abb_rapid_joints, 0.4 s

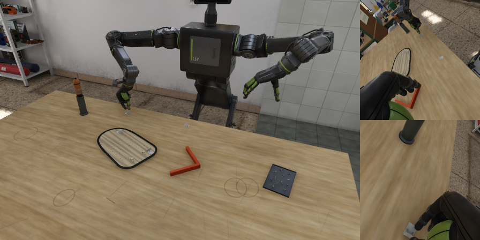R joints 81 76 -103 125 -114 93 -25, 326 -366 43, 5 26 -96, -21 -94 -27, 4, tips 15 33 125, 15 60 126, 6 44 75, -10 40 66, -21 39 59. L joints 134 71 -126 93 -41 83 109, 401 333 282, 0 0 -100, -1 100 0, 96, tips 15 12 123, 21 -106 124, 4 -106 125, -13 -107 122, -28 -104 102. Torso joints 369. Base. Camera 1333 367 728, -78 -32 -54, -38 93 0
T_ROB_R: MoveAbsJ [80.8,76.0,-103.2,125.2,-114.0,92.9,-24.8], vmax, fine, tool0;
T_ROB_R: g_MoveTo 4.2;
T_ROB_R: Set_thumb [14.6,32.6,124.9];
T_ROB_R: Set_index [15.5,59.9,125.8];
T_ROB_R: Set_middle [6.4,43.8,74.5];
T_ROB_R: Set_ring [-10.2,40.2,65.9];
T_ROB_R: Set_little [-20.9,38.9,59.3];
T_ROB_L: MoveAbsJ [134.3,70.7,-125.8,93.3,-41.2,83.4,108.9], vmax, fine, tool0;
T_ROB_L: g_MoveTo 96.0;
T_ROB_L: Set_thumb [15.0,12.0,123.1];
T_ROB_L: Set_index [21.1,-105.7,124.2];
T_ROB_L: Set_middle [4.0,-106.2,125.3];
T_ROB_L: Set_ring [-12.5,-106.9,121.6];
T_ROB_L: Set_little [-28.1,-104.4,102.2];
Set_torso [369.1];
Set_base [0.0,0.0,0.0];

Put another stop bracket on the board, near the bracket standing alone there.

T_ROB_R: MoveAbsJ [85.0,74.2,-110.6,124.3,-114.5,89.9,-22.4], vmax, fine, tool0;
T_ROB_R: g_MoveTo 4.7;
T_ROB_R: Set_thumb [14.6,32.5,124.9];
T_ROB_R: Set_index [15.4,59.8,125.8];
T_ROB_R: Set_middle [6.3,43.7,74.5];
T_ROB_R: Set_ring [-10.2,40.1,65.9];
T_ROB_R: Set_little [-20.7,38.9,59.3];
T_ROB_L: MoveAbsJ [134.7,70.4,-125.6,92.9,-41.0,84.0,109.2], vmax, fine, tool0;
Set_torso [364.3];
Set_base [0.1,-0.1,0.0];
